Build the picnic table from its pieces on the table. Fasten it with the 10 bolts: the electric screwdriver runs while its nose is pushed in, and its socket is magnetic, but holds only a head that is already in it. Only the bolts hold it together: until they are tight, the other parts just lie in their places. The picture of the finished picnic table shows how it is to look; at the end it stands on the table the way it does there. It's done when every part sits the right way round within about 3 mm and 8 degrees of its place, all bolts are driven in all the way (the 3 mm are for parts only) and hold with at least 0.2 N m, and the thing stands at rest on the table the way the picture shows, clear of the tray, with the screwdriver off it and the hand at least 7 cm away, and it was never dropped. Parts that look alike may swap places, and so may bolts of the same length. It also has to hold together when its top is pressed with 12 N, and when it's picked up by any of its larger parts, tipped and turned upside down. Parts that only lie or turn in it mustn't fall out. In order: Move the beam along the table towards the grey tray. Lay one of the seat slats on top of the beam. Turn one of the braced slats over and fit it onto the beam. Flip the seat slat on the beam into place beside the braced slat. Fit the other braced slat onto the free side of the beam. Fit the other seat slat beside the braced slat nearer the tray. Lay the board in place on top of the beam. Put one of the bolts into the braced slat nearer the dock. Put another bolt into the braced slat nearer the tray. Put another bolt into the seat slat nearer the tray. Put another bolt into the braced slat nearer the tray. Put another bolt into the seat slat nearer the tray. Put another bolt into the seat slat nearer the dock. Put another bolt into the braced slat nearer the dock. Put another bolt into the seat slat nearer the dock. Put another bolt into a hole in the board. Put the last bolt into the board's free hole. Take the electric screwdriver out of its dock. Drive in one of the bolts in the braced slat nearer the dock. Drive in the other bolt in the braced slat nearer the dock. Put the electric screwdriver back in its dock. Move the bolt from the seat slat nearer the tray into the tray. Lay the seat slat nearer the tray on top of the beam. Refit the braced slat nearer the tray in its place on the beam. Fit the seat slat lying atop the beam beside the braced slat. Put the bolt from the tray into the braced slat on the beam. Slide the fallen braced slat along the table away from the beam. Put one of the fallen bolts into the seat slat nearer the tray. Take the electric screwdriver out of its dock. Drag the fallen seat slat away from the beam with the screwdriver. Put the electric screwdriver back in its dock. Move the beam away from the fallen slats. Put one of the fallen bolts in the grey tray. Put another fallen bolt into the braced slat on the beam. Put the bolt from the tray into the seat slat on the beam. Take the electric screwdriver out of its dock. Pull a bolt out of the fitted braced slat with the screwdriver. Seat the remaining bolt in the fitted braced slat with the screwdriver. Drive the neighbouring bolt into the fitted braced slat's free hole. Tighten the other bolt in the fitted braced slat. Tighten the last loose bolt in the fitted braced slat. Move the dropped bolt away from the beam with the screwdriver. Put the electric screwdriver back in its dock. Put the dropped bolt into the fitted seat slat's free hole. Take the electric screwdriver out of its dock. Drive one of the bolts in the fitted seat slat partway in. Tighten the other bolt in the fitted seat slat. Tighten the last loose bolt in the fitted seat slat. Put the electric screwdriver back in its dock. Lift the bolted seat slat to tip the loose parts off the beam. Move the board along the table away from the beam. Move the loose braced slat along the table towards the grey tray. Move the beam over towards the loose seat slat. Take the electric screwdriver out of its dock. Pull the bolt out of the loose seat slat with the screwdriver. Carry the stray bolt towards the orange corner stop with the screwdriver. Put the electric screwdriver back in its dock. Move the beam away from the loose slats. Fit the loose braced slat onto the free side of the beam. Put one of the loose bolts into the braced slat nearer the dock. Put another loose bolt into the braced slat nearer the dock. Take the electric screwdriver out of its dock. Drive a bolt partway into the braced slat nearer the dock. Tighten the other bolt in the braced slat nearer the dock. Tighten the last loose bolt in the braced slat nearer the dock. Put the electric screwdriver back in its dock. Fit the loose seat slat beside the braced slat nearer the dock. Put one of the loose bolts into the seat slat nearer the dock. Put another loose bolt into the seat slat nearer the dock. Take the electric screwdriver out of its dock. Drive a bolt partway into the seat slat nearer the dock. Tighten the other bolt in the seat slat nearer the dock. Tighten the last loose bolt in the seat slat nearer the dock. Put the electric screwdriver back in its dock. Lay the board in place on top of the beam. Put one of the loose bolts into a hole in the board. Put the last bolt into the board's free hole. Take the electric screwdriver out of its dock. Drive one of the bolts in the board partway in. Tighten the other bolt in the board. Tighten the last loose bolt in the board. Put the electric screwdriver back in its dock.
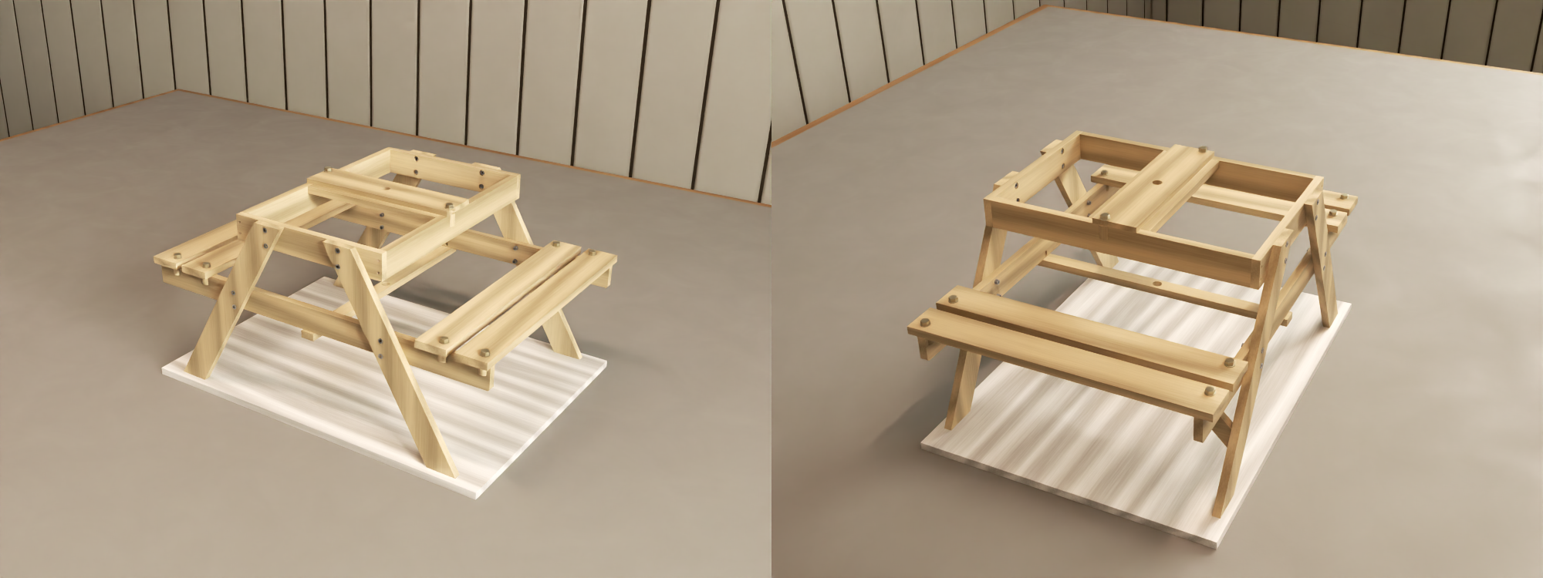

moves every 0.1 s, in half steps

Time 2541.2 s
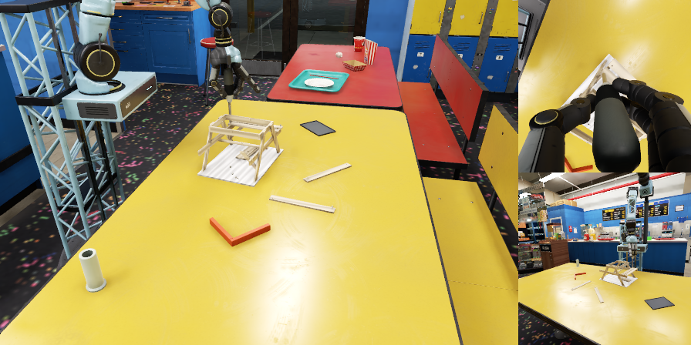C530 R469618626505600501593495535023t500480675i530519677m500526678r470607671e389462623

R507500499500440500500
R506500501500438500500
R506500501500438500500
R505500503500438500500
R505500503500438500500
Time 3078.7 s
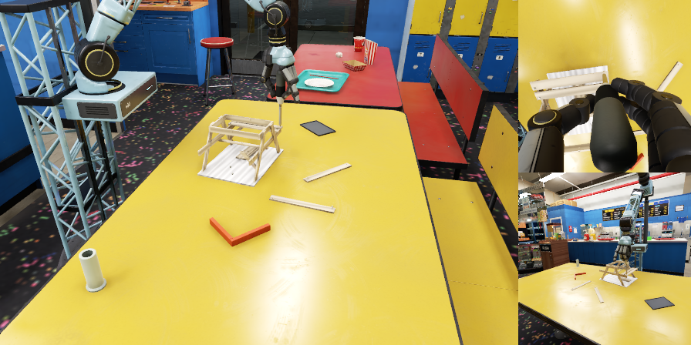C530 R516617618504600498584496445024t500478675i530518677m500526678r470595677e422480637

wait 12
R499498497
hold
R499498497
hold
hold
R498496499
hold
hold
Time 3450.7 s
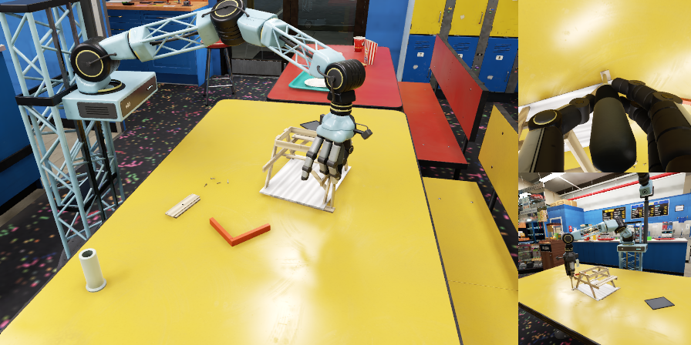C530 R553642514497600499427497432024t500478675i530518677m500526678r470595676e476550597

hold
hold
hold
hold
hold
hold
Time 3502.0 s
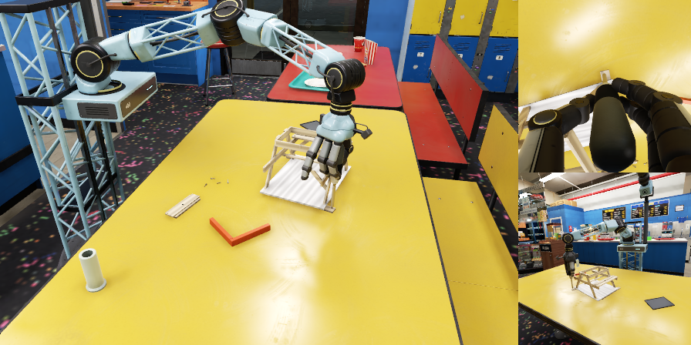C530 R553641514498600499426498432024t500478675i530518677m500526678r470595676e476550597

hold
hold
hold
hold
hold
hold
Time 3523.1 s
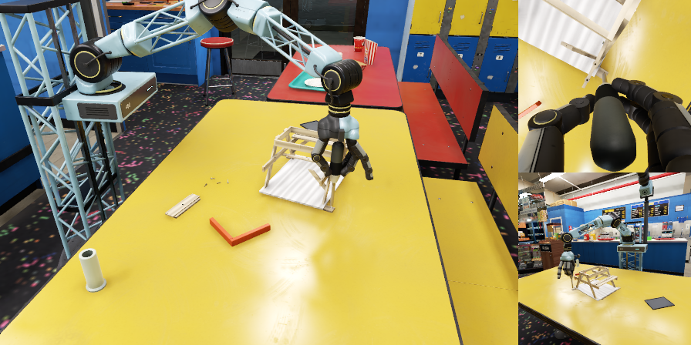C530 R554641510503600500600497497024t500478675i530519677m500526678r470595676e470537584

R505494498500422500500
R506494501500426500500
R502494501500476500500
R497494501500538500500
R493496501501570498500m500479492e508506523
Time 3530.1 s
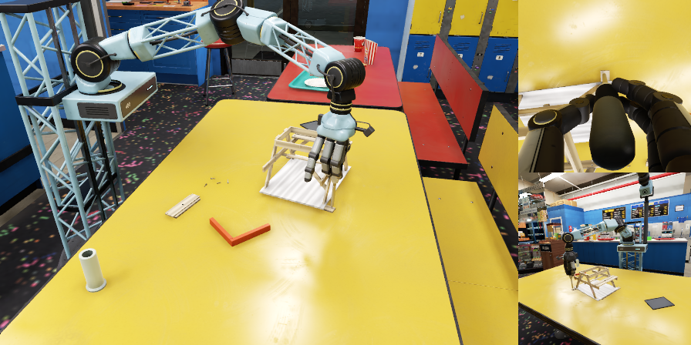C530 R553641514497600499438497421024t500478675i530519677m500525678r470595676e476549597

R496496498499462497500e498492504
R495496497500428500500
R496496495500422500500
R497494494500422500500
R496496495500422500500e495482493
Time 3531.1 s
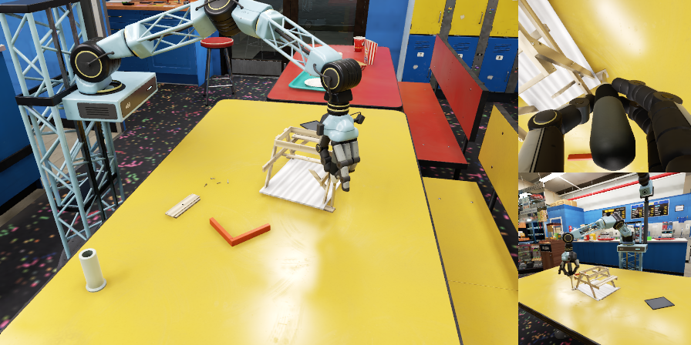C530 R552641511501600498555498416024t500478675i530519677m500525678r470595676e473541592

R502494496501422498500
R503494495500422500500
R506494497500422500500e495492484
R505496498500422500500
R503496499500422500500
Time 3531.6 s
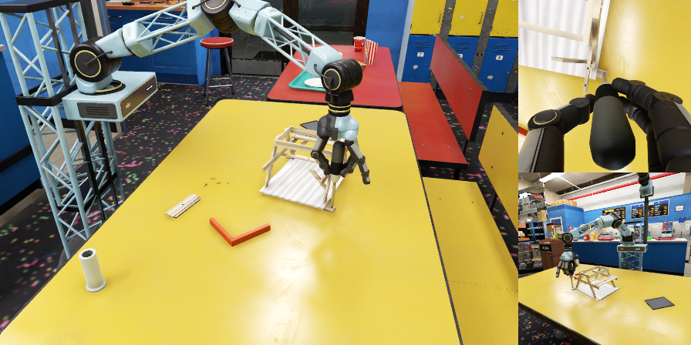C530 R554641511502600499597498475024t500478675i530519677m500525678r470595676e471538586

R504496497500422500500
R504494497501422498500
R504496500501422498500e492496480
R504494500500426500500
R502496501500476500500
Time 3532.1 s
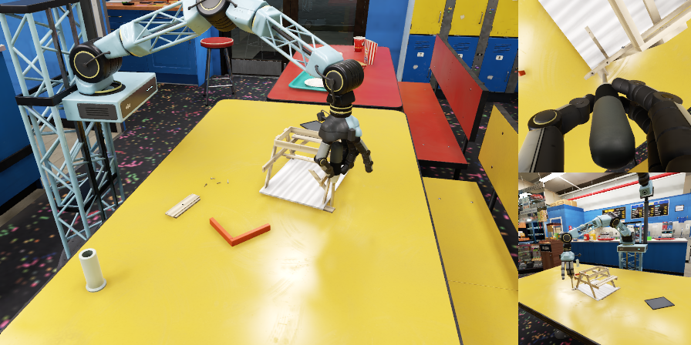C530 R555641510502600501589497546024t500478675i530519677m500525678r470595676e469537581

R498494499500538500500
R493496501500572500500
R495496502500580500500
R493496501500580500500e510506524
R494494503500578500500
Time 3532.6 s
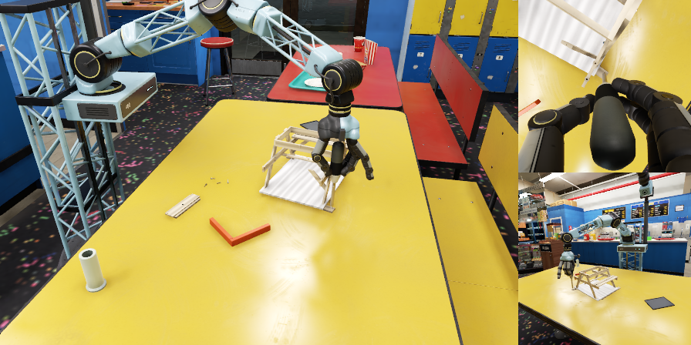C530 R554641510502600499600498491024t500478675i530519677m500525678r470595676e470537585

R494494506500578500500
R491496504500578500500e508510523
R493496505501578498500
R496496507501578498500
R499494506500578500500e508516518
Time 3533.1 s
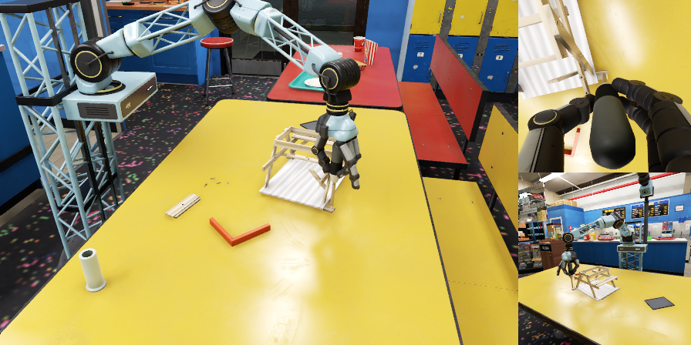C530 R552640512502600498567497426024t500478675i530519677m500525678r470595676e472539591

R498496504500578500500
R499498506500578500500
R499496506500578500500e509518514
R502496505501576498500
R502496505501576498500
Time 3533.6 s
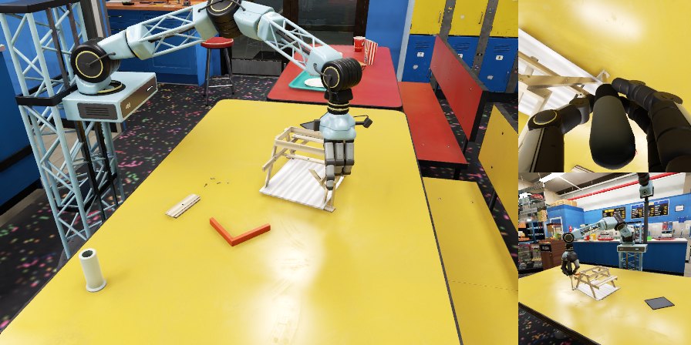C530 R552640513500600497500497400024t500478675i530519677m500525678r470595676e474544595

R502496505500578500500e508520511
R503496506500578500500
R503498506500578500500
R503496504501576498500
R504494502501552498500
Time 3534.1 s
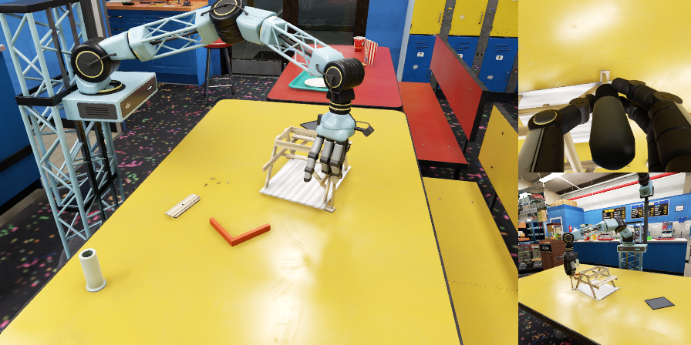C530 R553641514498600498433497426024t500478675i530519677m500525678r470595676e476549597

R502496501500520500500
hold
hold
hold
hold
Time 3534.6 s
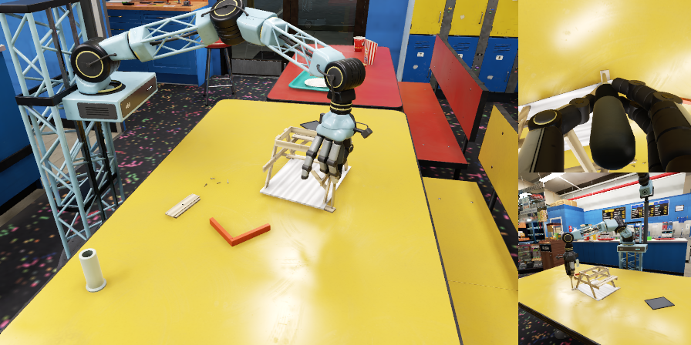C530 R553641514498600499427497432024t500478675i530519677m500525678r470595676e476549597

hold
hold
R497494501500476500500e502500505
R496494498500444500500
R495496497500426500500
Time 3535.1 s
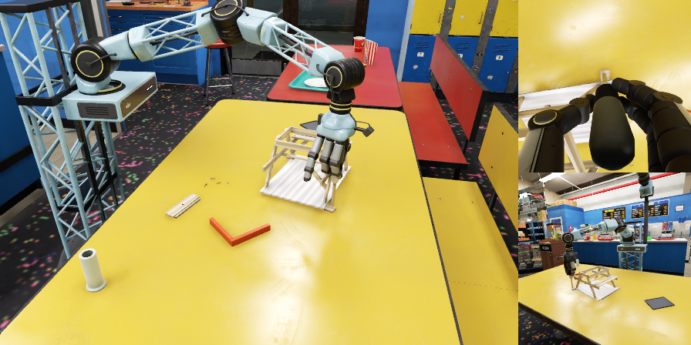C530 R553640514498600499442497419024t500478675i530519677m500525678r470595676e476549597

R492496494500422500500
R494494494498422499500
R496494495499422497500e494484494
R498494495500422500500i500480491
R499496493500422500500
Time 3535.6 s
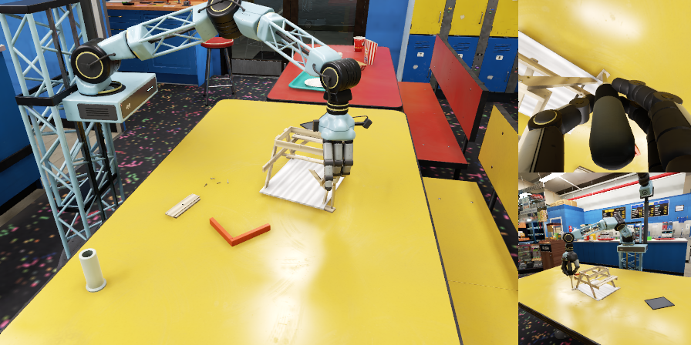C530 R552641513500600498512498401024t500478675i530519677m500525678r470595676e474544595

R501494494500422500500
R499494493500422500500
R503494495500422500500e496486486
R502496496500422500500
R502498496500422500500
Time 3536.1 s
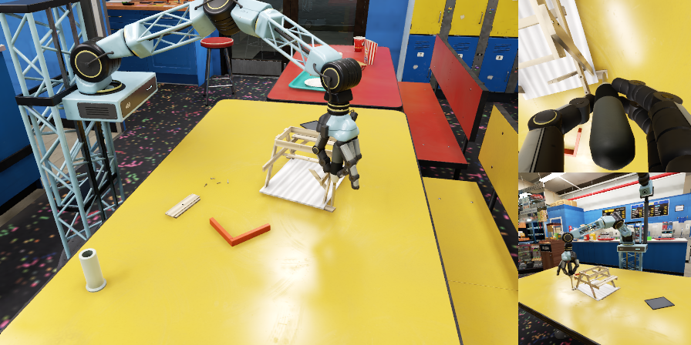C530 R553640511501600498576498435024t500478675i530519677m500525678r470595676e472540590

R503496495501422498500
R506494494501422498500
R505494496500422500500e495496479
R505496498500422500500
R505498498500422500500
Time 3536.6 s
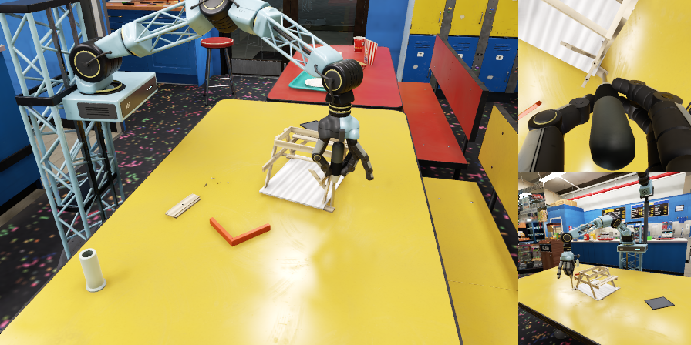C530 R554641510502600500600498504024t500478675i530519677m500525678r470595676e470538584

R505494498500422500500
R506494501500424500500
R504494502501470498500
R496494500501534498500e504504514
R493496501500570500500
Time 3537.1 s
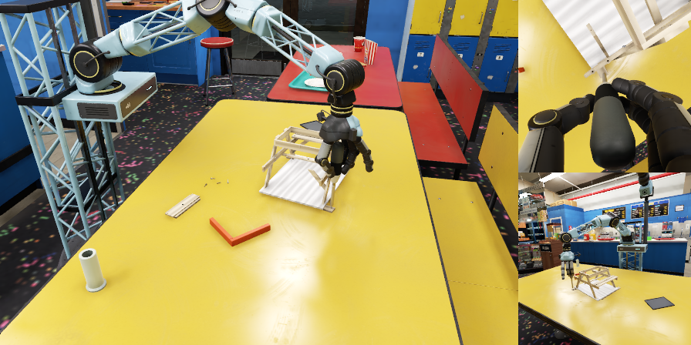C530 R555640510503600501590497543024t500478675i530519677m500525678r470595676e469537581

R494496503500578500500
R493494501500580500500
R493496501500578500500
R495496504500578500500
R493496505500578500500e511510526
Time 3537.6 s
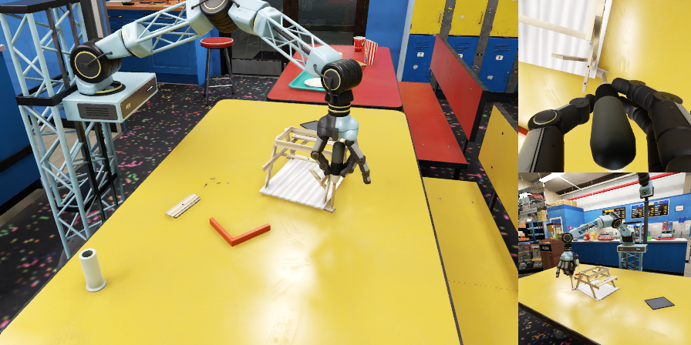C530 R553640510502600499593497464024t500478675i530519677m500525678r470595676e470538587

R493496505500578500500
R494498506500578500500
R496496507501578498500
R497494505501578498500e508514518
R499496506500578500500
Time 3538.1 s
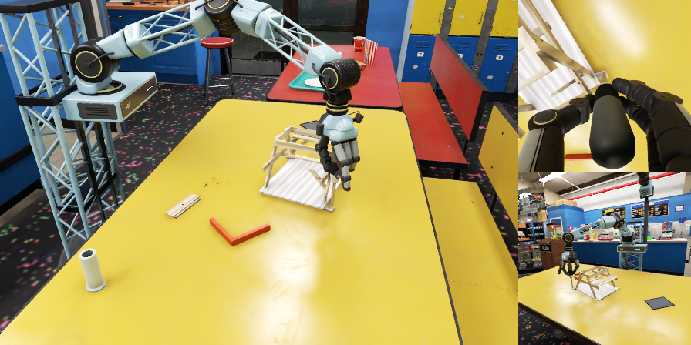C530 R552640512501600498544497410024t500478675i530519677m500525678r470595676e473541593

R500498509500578500500
R501496507500578500500
R499496506500578500500
R503498506500578500500e510522512
R503496506501578498500
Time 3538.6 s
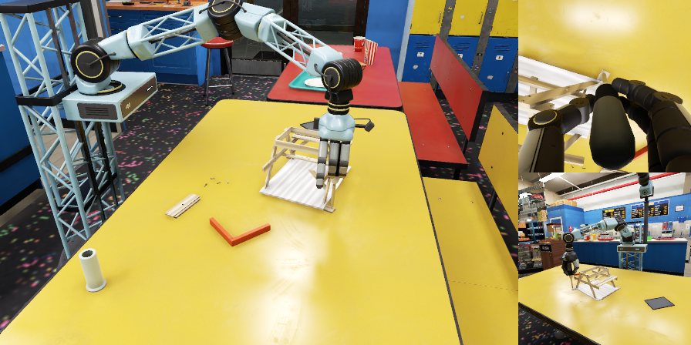C530 R552641513498600498472497404024t500478675i530519677m500525678r470595676e475546596

R503496506501576498500
R503498504500576500500
R502496501500532500500
R498496499500468500500e499496502
R496494495500430500500
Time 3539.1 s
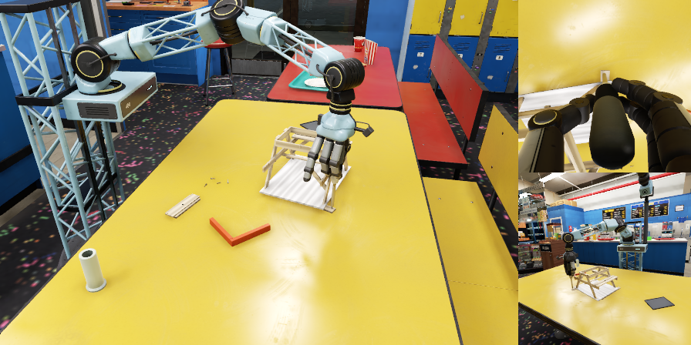C530 R553641514498600498441497419024t500478675i530519677m500525678r470595676e476549597

R496496495500420500500
R496494495501420498500e494480494
R497494494501422498500
R497496494498422499500
R499496493498422499500
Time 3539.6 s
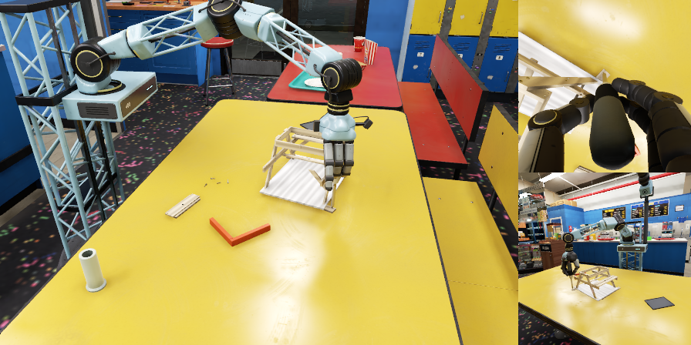C530 R552641513500600498512498401024t500478675i530519677m500525678r470595676e474544595

R499494493500422500500
R499494493500422500500e493488483
R501494494500422500500
R502494496500422500500
R503494495500422500500
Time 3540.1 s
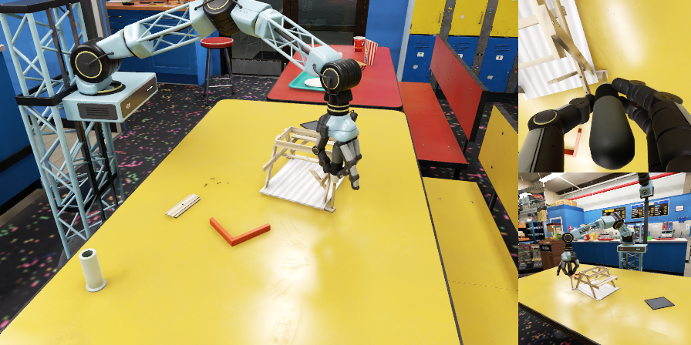C530 R553640511501600498576498435024t500478675i530519677m500525678r470595676e472540590

R503496495500422500500
R505494496501422498500e494492481
R505494496501422498500
R505496498500422500500
R507496499500422500500
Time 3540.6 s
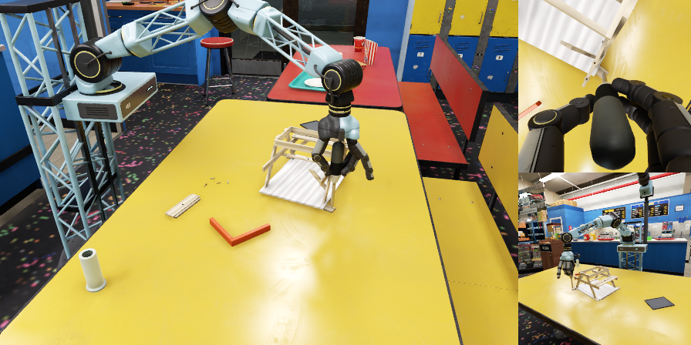C530 R554640510503600500600497503024t500478675i530519677m500525678r470595676e470538584

R506498501500422500500
R505496503500424500500
R502494501500470500500
R497494501500532500500e506502514
R493496501500570500500
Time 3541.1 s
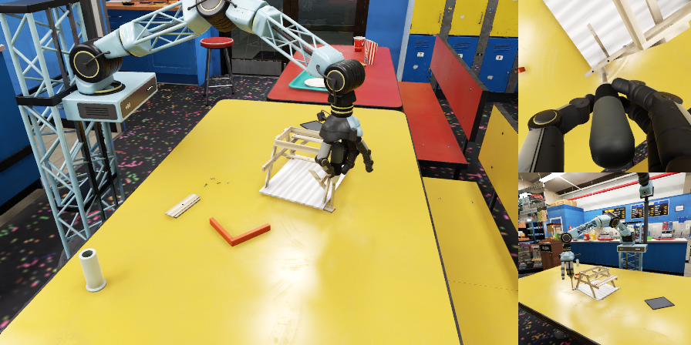C530 R555640510502600501593498537024t500478675i530519677m500525678r470595676e469537581

R492496502501580498500
R491496500501580498500
R492496502500578500500e507510524
R495496504500578500500
R495498504500578500500
